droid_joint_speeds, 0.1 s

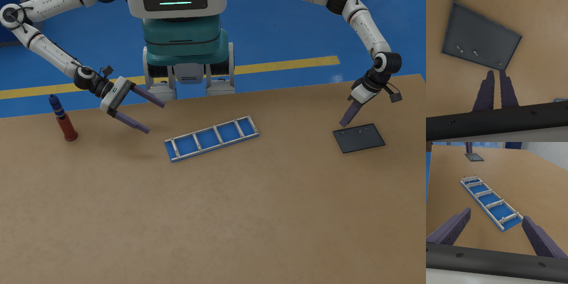R joints 64 73 -99 125 -43 10 -79, 391 -93 853, 33 84 -42, 93 -36 0, 109. L joints 41 77 -43 69 -82 88 30, 406 548 812, 2 -29 -96, 68 -70 22, 12. Torso joints 314. Base. Camera 1350 150 1920, -62 -3 -78, 1 100 -5

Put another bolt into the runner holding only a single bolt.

[0.00, 0.01, 0.00, 0.01, 0.00, 0.00, -0.01, 0.15, 0.49, -0.38, -0.13, -0.72, -0.74, 0.25, 0.59, 0.88, 0.000, 0.000, 0.000, 0.00]
